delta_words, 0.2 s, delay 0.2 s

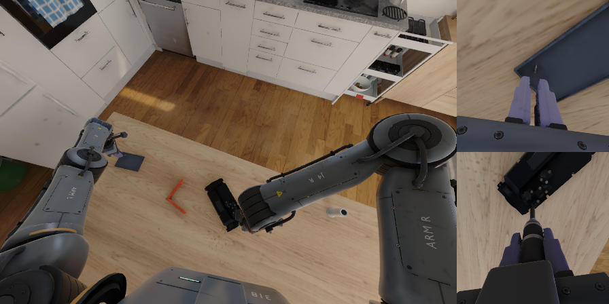R 67 650 -3, -3 100 2, 1 -2 100, 30. L -637 825 321, -15 98 -8, 48 0 -88, 12. Base. Head 10 68. Camera 864, 0 93 38, 100 0 0

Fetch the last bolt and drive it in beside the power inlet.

R up 1 close 29 L right 1 down 17 away 1 tipaway 0 B500500500 E501500
